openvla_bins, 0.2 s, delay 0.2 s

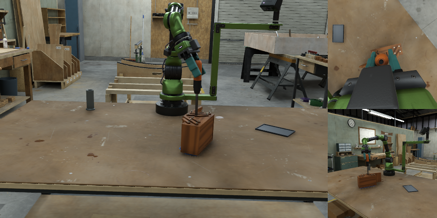R 129 -134 1220, 45 89 -4, -47 20 -86, 34. Camera 473, 3 -96 -26

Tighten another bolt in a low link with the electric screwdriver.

128 128 128 128 128 128 0
